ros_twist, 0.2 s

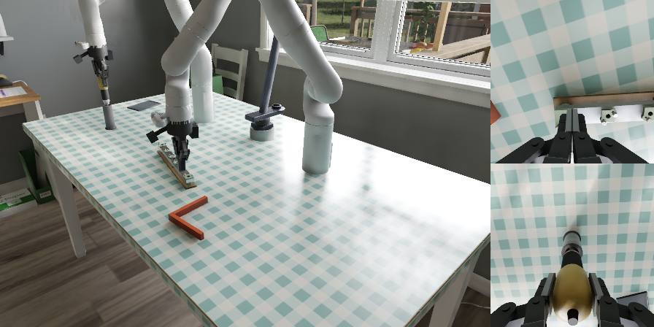R 425 -520 969, 0 0 -100, -5 -100 0, 36. L 462 129 838, 3 -1 -100, -29 -96 0, 0. Camera 981 1032 1339, -59 -68 -44, -76 65 -1

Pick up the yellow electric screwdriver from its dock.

right_twist: {linear: {x: 0.000, y: 0.001, z: 0.135}, angular: {x: 0.00, y: 0.00, z: 0.00}}
right_gripper: {position: 0.026}
left_twist: {linear: {x: -0.007, y: -0.007, z: 0.045}, angular: {x: -0.06, y: -0.07, z: -0.66}}
left_gripper: {position: 0.000}
